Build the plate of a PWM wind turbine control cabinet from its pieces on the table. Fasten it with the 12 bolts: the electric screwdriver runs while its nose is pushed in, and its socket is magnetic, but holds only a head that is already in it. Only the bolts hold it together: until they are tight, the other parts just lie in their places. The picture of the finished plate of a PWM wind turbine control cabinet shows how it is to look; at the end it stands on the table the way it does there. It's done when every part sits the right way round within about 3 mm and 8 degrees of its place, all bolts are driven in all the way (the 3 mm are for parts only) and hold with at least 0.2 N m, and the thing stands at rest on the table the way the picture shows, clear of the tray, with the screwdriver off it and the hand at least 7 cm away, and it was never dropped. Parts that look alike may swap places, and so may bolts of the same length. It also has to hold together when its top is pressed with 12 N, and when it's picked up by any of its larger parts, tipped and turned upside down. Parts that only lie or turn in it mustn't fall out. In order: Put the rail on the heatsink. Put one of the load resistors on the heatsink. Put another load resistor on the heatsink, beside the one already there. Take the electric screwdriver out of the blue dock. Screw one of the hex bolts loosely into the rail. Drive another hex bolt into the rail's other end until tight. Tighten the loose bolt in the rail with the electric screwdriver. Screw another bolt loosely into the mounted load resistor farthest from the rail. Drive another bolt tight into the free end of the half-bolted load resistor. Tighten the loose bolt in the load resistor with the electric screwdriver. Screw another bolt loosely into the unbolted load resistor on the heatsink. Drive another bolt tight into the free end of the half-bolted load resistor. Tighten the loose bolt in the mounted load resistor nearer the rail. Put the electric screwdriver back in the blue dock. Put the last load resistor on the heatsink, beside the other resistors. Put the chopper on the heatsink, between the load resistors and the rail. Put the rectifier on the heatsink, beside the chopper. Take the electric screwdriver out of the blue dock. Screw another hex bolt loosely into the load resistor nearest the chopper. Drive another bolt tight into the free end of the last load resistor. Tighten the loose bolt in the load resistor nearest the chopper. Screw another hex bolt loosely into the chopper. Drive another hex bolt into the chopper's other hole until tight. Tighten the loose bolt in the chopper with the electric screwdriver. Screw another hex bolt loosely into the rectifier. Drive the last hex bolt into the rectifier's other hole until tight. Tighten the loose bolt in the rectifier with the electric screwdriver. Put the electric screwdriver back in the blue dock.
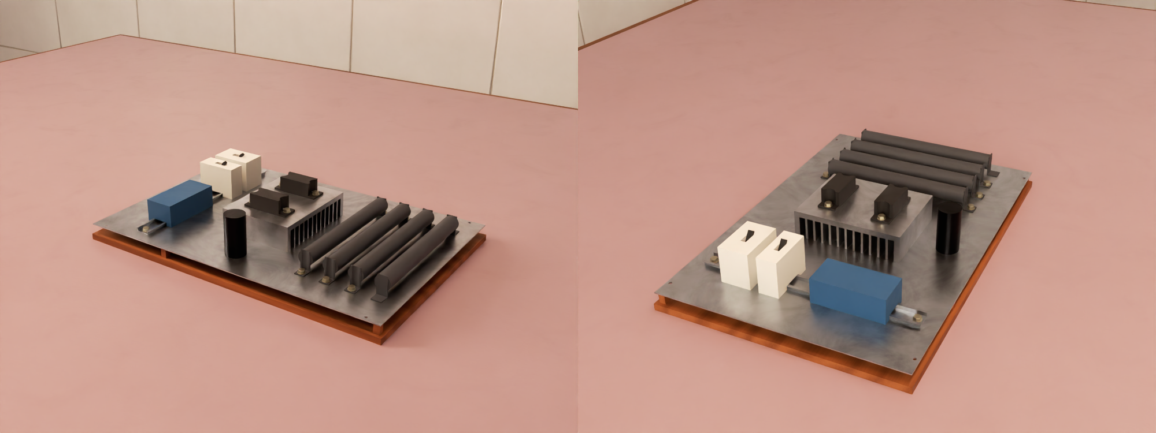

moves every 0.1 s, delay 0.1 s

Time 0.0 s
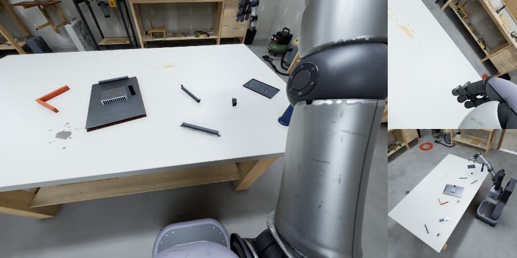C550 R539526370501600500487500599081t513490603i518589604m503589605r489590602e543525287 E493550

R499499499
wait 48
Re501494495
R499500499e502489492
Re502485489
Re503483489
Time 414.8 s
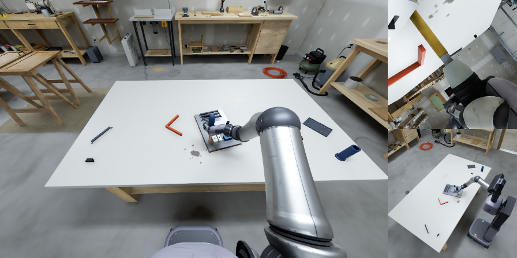C550 R521636375461508592410518461000t514556598i518560604m504532601r490545601e551564304 E500550

hold
R500505500
Rt502511494
Rr500500499
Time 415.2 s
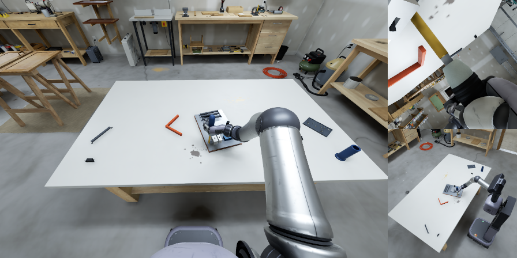C550 R521636375461508592410518461000t514556598i518560604m504532601r490545601e551564304 E500550

R500505499
Rt502514491i500493499r500499499
Rm500498499r500498499
hold
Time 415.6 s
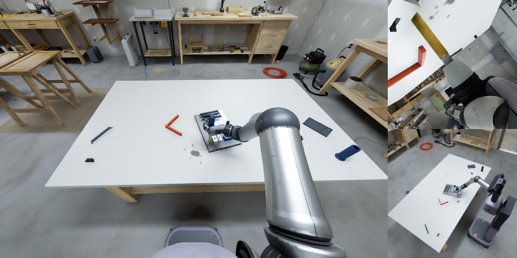C550 R521636375461508592410518461000t514555598i518560604m504532601r490545601e551564304 E500550

Rt502512493
Rm500497499
hold
Rt502514491
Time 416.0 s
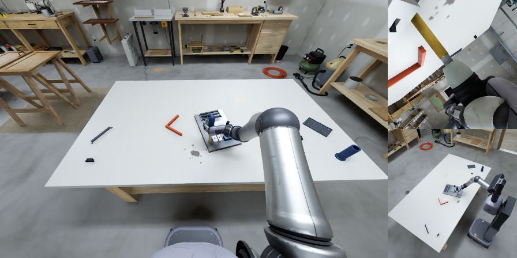C550 R521636375461508592410518460000t514554599i518560604m504532602r490543600e551564304 E500550

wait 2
Rt502512492m500496497
Rt502512493
hold
Rm500497499
Rt502514491m500498499
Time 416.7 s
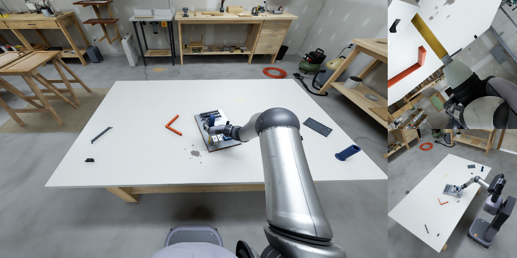C550 R521636375461508592410518461000t514556598i518560605m504532601r490544601e551564304 E500550

hold
Rr500500501
Rt502512492m500497498
Rt502512493
Rr500502501
Rr500503501
Rm500498499
Rt502514491r500500499
Rr500497498
Rr500496498
Rt502512492
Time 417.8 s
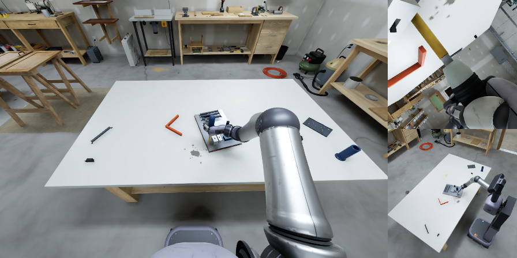C550 R521636375461508592410518461000t514555598i518560605m504532601r490545601e551564304 E500550

Rt502512493
Ri499492498r500501501
R500503499r500502501
R500501499t502513491
R500498499t502514491i499493499
R500495499r500499500
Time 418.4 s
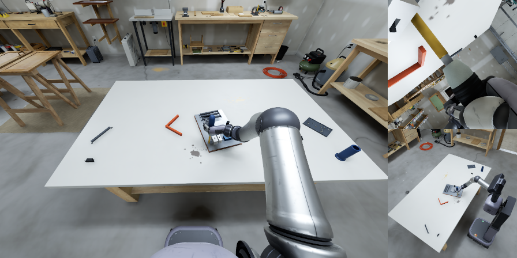C550 R521636375461508592410518461000t514555598i517560604m504532601r490544601e551564304 E500550

R500493498t502511493
R500491498
R499485498r500501500
R499478498i500492498
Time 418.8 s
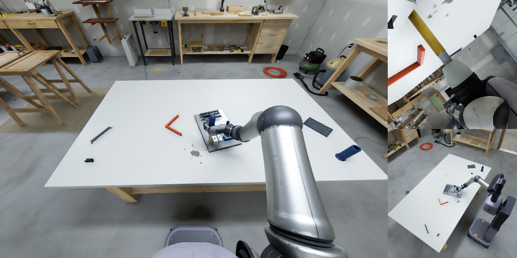C550 R521634374462507592410518461000t514556598i517561605m504532601r490544601e551562303 E500550

R499472497t501511493
R499469498m500498499r500499499
R499473499r500499500
R499480499
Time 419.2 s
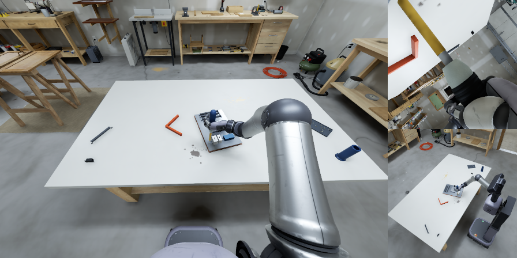C550 R521626374462507592410518461000t514556598i518560604m504532601r490544600e551556301 E500550

R499488499500499500500m500497499
Rr500501500
Rr500502501
Rr500501500
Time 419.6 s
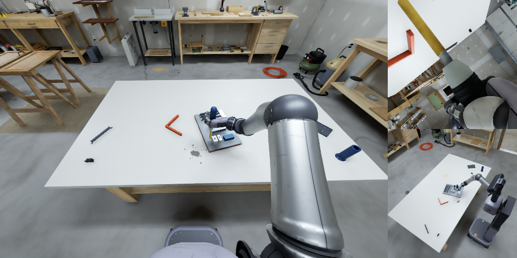C550 R521623374461507592410518460000t514556598i518560604m504532602r490544601e551553300 E500550

Rt501511494r500499500
hold
Rt501512493
Rr500501501
Rt502514491m500496498r500502501
Rr500503501
hold
Rt501512493r500500499
Rm500496497r500498499
Rr501497499
Rt501513492i500493499
hold
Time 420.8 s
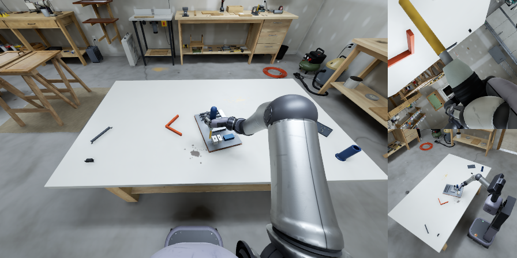C550 R521623374461507592410518460000t514554599i517560604m504532601r490545601e551553300 E500550

Rm500497499r499500500
hold
Rr499501500
Rm500496497r500502501
hold
Rr501500500
Rm500497499
Rr500498499
Rr500498499
Rm500496498
Rm501496497r499500500
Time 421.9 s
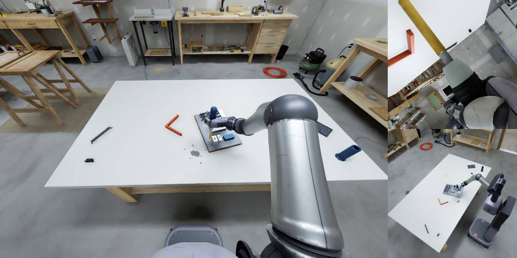C550 R521623374461507592410518460000t514555598i518560604m504532602r490544601e551553300 E500550

Rr500501500
Rm501495497
R498499497
R498499493t502512492m501495497r500499500
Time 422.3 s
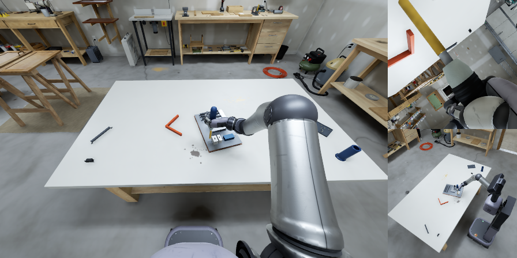C550 R521623374461507592410518460000t514555598i518560604m504531601r490545601e551553300 E500550

R499498484
R500498472m501496498e507485493
R500498457t502511493
R500498448
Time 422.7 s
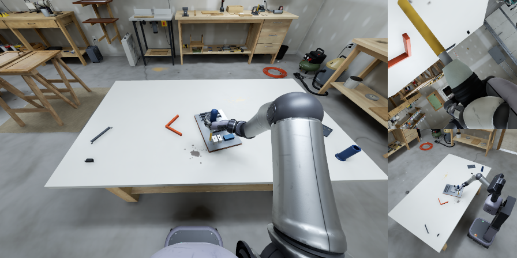C550 R521623368461507592410518460000t514556597i518560604m504531601r490544601e551551299 E500550

R499498449t502511494r500501500
R499498458m501496497
R499498472
R499499484t502514491r500499500
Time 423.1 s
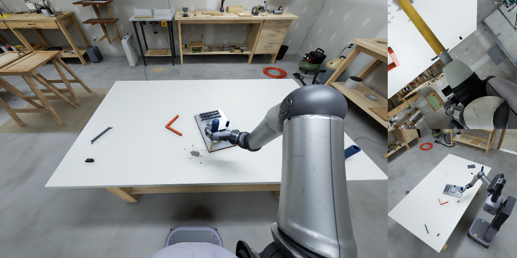C550 R522623354461507592410518461000t514554599i518560604m504531601r490545601e554544296 E500550

hold
R499499497m500497499
Rr500501500
Rt502512493
hold
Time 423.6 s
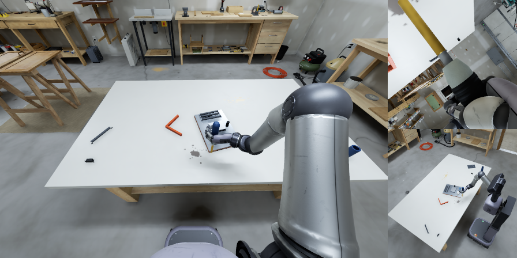C550 R521623351461506592410518460000t514556598i518560604m504532602r490544601e554543295 E500550

Rr500498500
Rt502514492
Rt502514491m500497498 B501498500
Rr500503501 B503493500
Rr500505501 B506484500
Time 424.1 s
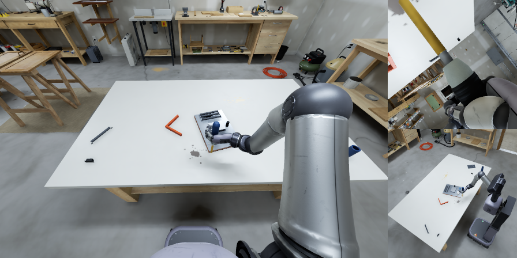C550 R522623351461506592410518460000t514555599i518560604m504532602r490543601e554543295 E500550

Rt502513492r500504501 B510475500
Rr500498499 B513468500
B516461500
B518454500
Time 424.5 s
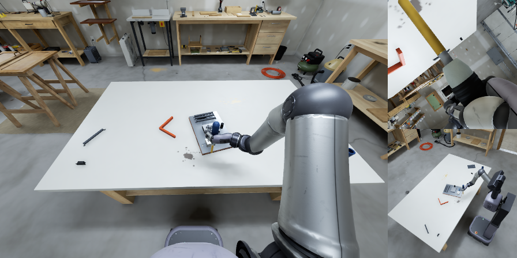C550 R522623351461507592410518460000t514555598i518560604m504532602r490546601e552543294 E500550

B521449500
B523444500
Rr500501500 B524440500
B525437500
